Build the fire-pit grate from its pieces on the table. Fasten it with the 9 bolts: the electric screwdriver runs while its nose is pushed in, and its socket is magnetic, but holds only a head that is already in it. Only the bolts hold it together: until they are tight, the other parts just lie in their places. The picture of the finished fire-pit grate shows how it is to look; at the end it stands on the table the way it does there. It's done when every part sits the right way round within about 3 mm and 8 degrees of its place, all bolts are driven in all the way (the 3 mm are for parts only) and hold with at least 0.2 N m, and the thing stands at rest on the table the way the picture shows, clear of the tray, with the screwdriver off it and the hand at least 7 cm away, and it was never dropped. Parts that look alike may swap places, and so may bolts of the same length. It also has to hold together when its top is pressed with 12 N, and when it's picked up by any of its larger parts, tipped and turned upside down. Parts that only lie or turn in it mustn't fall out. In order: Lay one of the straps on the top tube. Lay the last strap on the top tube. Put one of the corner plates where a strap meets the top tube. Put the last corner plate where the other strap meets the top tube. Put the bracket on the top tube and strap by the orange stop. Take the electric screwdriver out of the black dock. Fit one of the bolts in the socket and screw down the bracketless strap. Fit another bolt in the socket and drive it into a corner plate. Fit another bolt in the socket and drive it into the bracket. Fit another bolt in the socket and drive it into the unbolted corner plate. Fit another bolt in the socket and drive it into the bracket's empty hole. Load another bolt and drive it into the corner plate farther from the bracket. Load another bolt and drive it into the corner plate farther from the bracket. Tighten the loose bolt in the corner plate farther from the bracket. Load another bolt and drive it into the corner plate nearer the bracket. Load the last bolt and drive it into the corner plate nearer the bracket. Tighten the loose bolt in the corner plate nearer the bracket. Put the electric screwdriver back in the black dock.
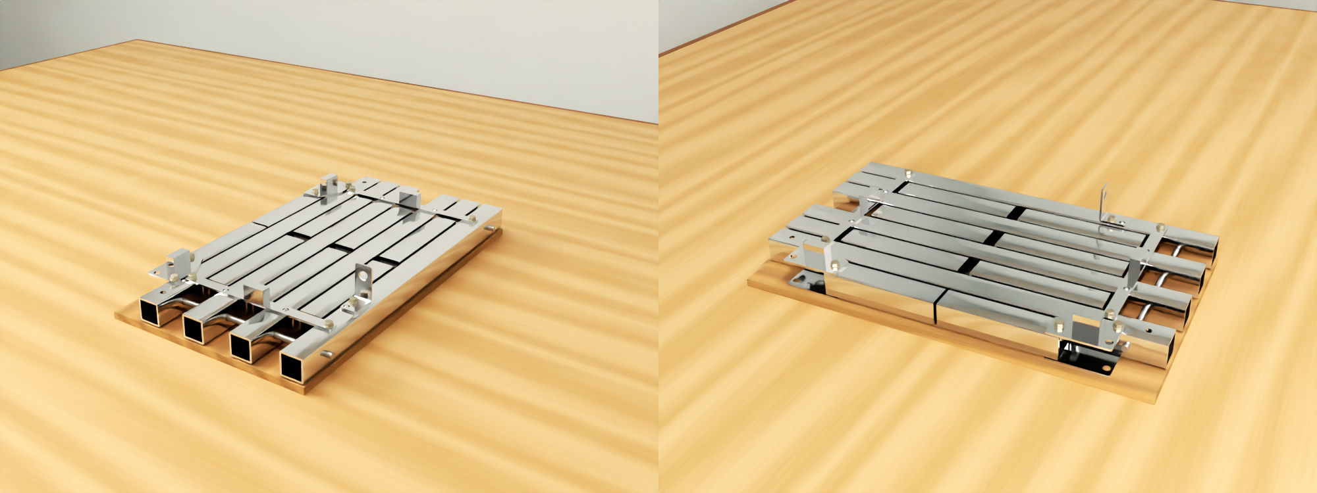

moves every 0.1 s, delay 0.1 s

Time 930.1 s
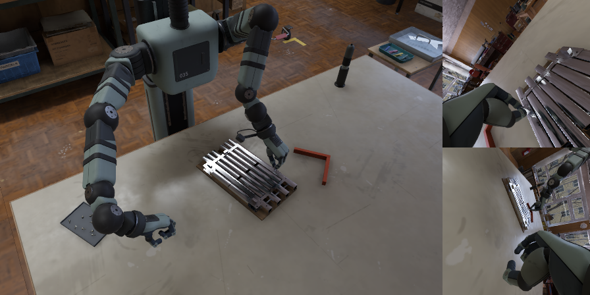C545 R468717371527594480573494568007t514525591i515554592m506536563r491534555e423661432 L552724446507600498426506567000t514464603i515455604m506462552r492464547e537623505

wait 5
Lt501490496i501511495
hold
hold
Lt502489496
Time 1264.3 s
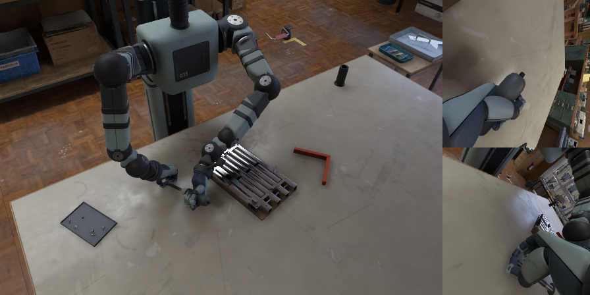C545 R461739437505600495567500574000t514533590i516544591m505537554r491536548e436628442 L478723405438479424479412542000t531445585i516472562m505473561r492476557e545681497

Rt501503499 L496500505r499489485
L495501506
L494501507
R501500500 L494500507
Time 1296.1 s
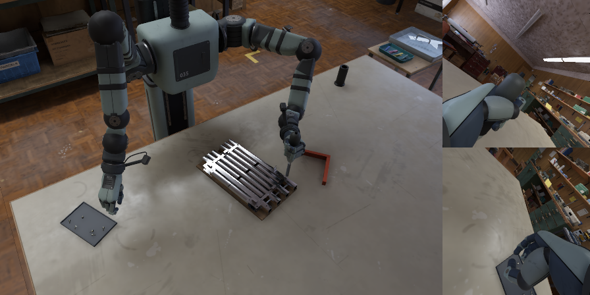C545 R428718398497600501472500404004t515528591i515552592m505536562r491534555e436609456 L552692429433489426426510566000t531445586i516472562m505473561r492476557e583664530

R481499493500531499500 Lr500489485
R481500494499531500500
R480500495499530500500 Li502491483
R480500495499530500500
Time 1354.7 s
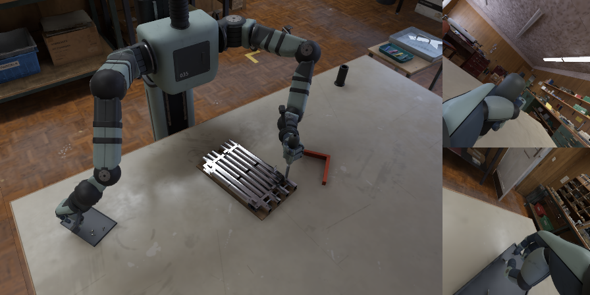C545 R395731393500600500405500531004t515528591i515552592m505536562r491534555e432637437 L552694429433489426426510566000t531445585i516472562m505473561r492476557e582666529

hold
hold
Lr500489485
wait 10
Lt497494497
hold
hold
hold
hold
hold
hold
hold
hold
hold
Lt498493496r499489485
hold
hold
hold
hold
hold
Lt497493495
Lm499490486
hold
hold
Li502491482m500490486
hold
hold
hold
hold
hold
Lm501490486
hold
hold
hold
Lt498494497
hold
hold
hold
Li502491483
hold
hold
hold
hold
hold
Lm500490486
hold
Lt498494495
hold
hold
hold
hold
L500501501
L500503501t497494497
L499504501
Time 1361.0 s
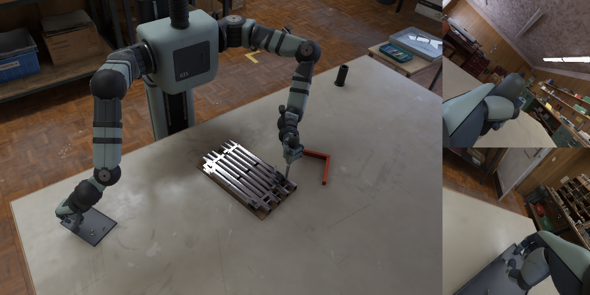C545 R395731393500600500405500531004t515528591i515552592m505536562r491534555e432637437 L552695429433489426426510566000t531445584i516472562m505473561r493476557e582666529

L499504502t497495498
L500505502
hold
L500505501
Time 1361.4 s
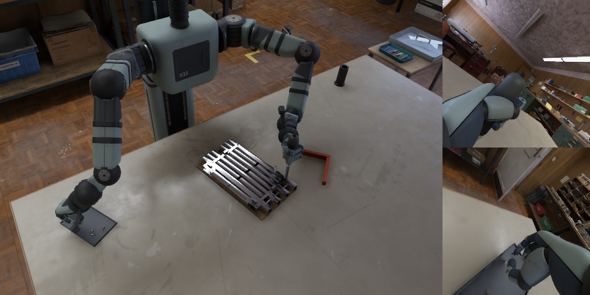C545 R395731393500600500405500531004t515528591i515552592m505536562r491534555e432637437 L552695429433489426426510566000t531445585i516472562m505473561r493476557e582667529

Lm499490487
hold
L501505502r498489486
hold
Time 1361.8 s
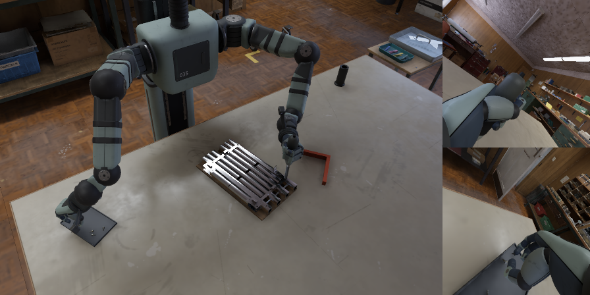C545 R395731393500600500405500531004t515528591i515552592m505536562r491534555e432637437 L551695429433490426426510566000t531445586i516472562m504473561r493476557e582667529

hold
hold
Lm500490486
L500505502r499489485
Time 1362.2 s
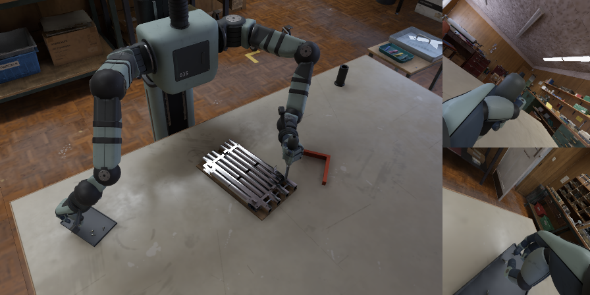C545 R395731393500600500405500531004t515528591i515552592m505536562r491534555e432637437 L552696429433490426426510566000t531445586i516472562m504473561r492476558e582667529

hold
hold
Lt498494496m501490486
L501505502
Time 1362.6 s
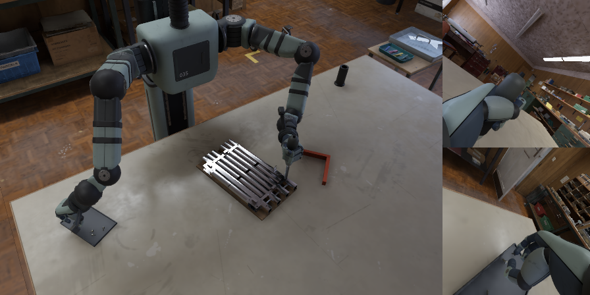C545 R395731393500600500405500531004t515528591i515552592m505536562r491534555e432637437 L551696429433490426426510566000t531445586i516472562m504473561r492476558e582667529

Lr500489485
Li501491483
hold
L500505501
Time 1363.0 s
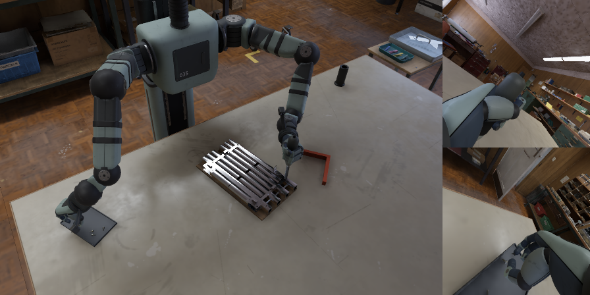C545 R395731393500600500405500531004t515528591i515552592m505536562r491534555e432637437 L552696429433490426426510566000t531445585i516472562m505473561r493476558e582667529

hold
Lr499489485
hold
L501505502m500490486
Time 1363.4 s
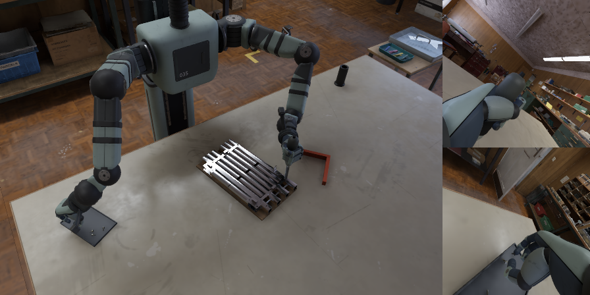C545 R395731393500600500405500531004t515528591i515552592m505536562r491534555e432637437 L552696429433490426426510566000t531445585i516472562m505473561r493476558e582667528

hold
hold
Lm499490486
hold
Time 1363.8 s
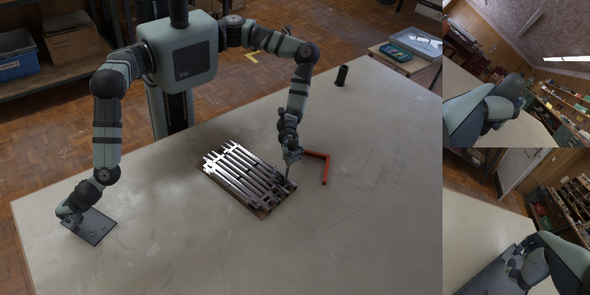C545 R395731393500600500405500531004t515528591i515552592m505536562r491534555e432637437 L552696429433490426425510566000t531445585i516472562m505473561r493476558e582667528

L500505502i502491483
hold
hold
Lr498489485
hold
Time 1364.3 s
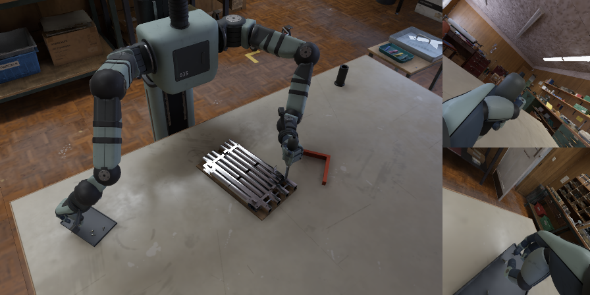C545 R395731393500600500405500531004t515528591i515552592m505536562r491534555e432637437 L552696429433490426426510566000t531445585i516472562m504473561r493476558e582667528

Lm500490486e492494486
Re501503499
Lr499489485e496500492
L501506502
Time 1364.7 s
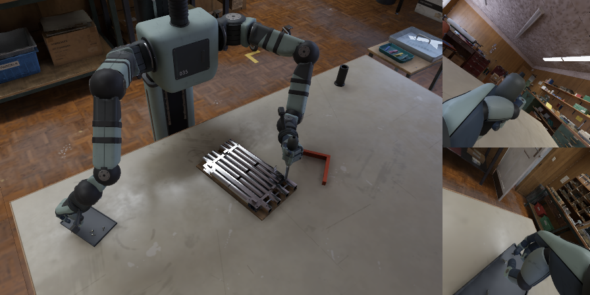C545 R395732394500600500405500531004t515528591i515552592m505536562r491534555e432638437 L552697429433490426426510566000t531445585i516472562m504473561r492476558e580665526

hold
L500503502
L500500502t497494497
L500500502
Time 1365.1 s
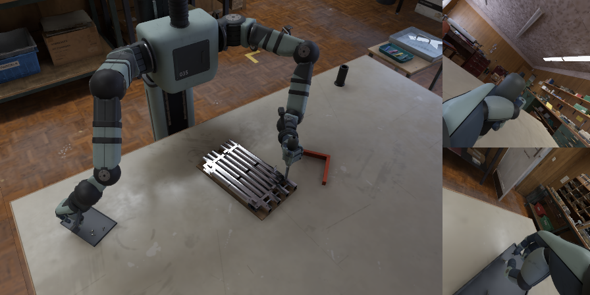C545 R395731393500600500405500531004t515528591i515552592m505536562r491534555e432637437 L551696429433490426426510566000t531445585i516472562m504473561r492476558e580664525

L500500502m501490486
L500500502t497493496
L500499502
L500498502
L500496501
